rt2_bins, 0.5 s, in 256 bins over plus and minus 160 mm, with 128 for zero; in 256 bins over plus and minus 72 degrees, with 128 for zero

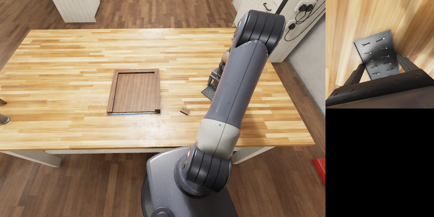R 481 -289 776, 0 0 -100, -88 -47 0, 96. Base. Camera 8 137 1480, 50 -11 -86, -22 -98 0

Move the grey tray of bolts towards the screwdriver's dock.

0 128 127 174 128 128 128 56 128 128 128
